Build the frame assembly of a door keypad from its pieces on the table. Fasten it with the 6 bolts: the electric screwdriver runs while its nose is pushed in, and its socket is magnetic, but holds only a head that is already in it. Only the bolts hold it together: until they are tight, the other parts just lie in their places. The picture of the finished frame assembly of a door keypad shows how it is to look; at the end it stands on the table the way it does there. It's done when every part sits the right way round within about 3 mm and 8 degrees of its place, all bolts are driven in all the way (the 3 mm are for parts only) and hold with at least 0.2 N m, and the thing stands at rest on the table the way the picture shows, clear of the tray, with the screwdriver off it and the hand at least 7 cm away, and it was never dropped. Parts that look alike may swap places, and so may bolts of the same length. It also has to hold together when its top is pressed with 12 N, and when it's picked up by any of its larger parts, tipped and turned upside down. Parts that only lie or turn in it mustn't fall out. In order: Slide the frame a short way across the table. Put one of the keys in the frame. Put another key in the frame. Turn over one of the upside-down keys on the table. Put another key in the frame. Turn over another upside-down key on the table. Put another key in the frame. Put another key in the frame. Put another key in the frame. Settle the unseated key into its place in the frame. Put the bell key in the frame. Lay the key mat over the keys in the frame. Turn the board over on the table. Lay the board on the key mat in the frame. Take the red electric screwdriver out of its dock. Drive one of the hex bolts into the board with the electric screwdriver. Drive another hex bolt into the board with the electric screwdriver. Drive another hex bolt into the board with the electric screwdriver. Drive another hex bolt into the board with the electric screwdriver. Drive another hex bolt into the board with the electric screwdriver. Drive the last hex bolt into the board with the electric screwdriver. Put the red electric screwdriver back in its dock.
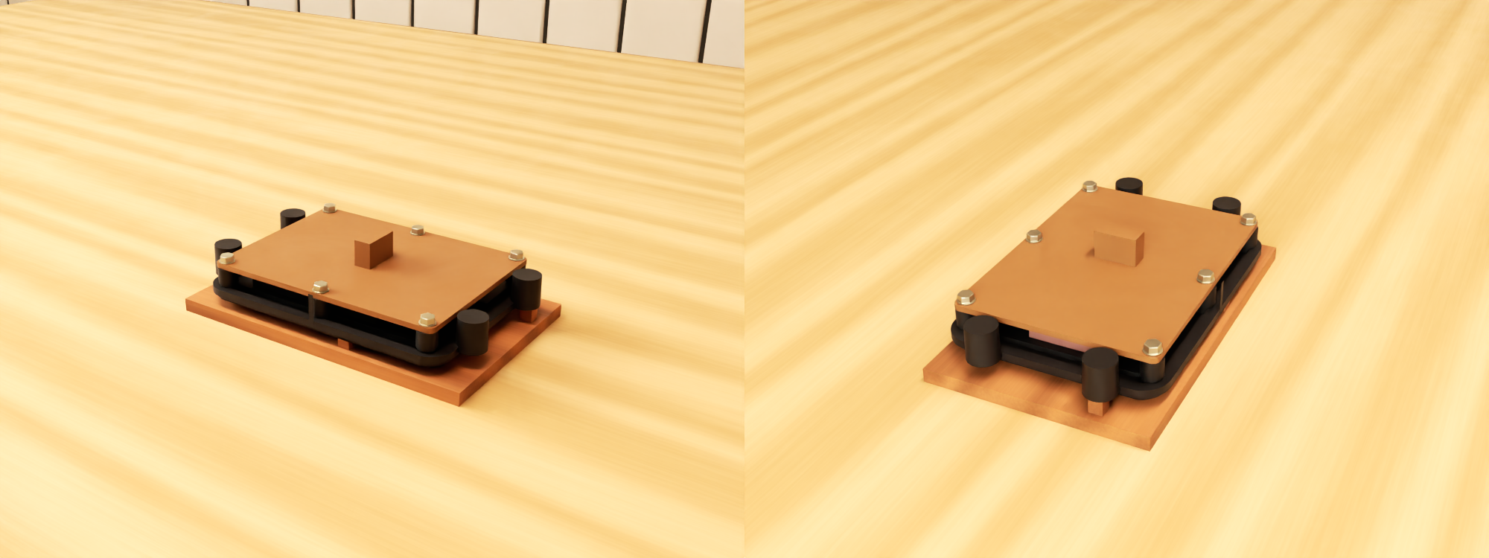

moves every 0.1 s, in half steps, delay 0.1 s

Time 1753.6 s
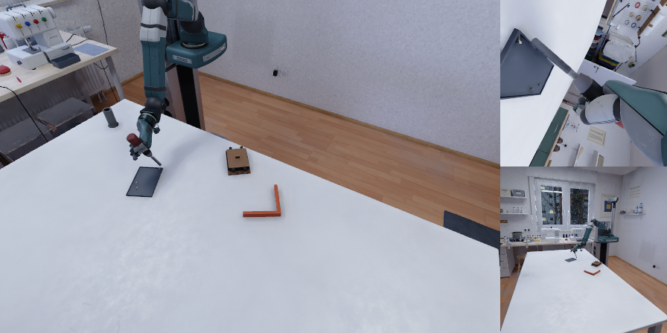C545 R397661425429532437563489423000t535565602i520540564m505540564e422566522

R537480515481492526500
R532484514484492522500
R528486514486494520500
R523488511487496517500
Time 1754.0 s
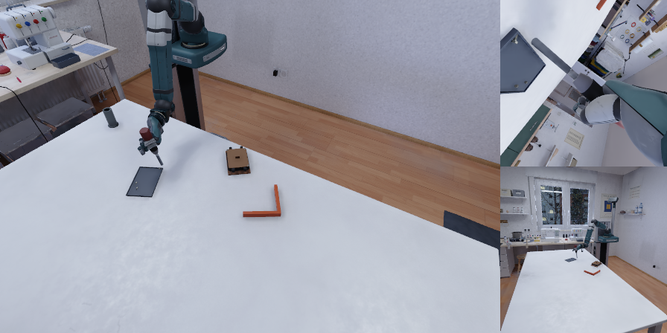C545 R404656428430511430570492429000t535565602i520540564m505540563e425567521

R516492509491498511500
R508496506
hold
R500500500500500500500
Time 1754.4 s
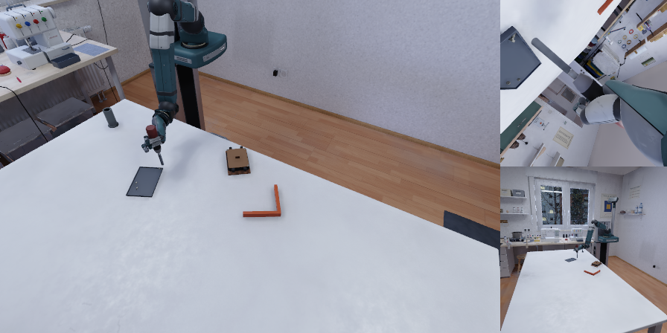C545 R407654429430502428572493431000t535565602i520540564m505540563e427569520

Ri501509495
hold
hold
hold
hold
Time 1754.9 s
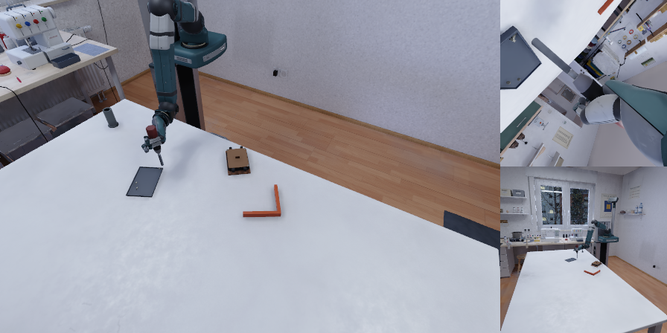C545 R407654429430501428572493431000t535565602i520540565m505540564e427569520

Ri501509494
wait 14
Ri502509494
hold
hold
hold
hold
Ri501509494
hold
hold
hold
hold
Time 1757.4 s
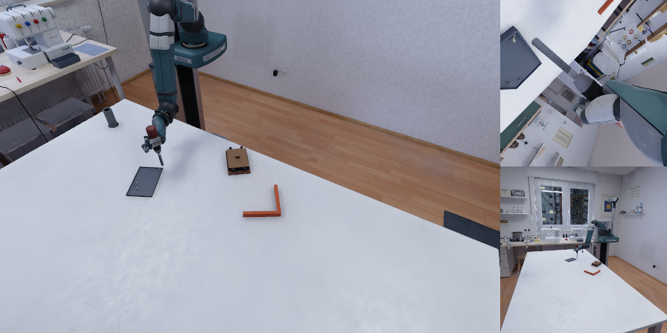C545 R407654429430501428572493431000t535565602i521540565m506540564e427569520

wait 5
Ri500509494
hold
hold
hold
hold
Ri502509494
hold
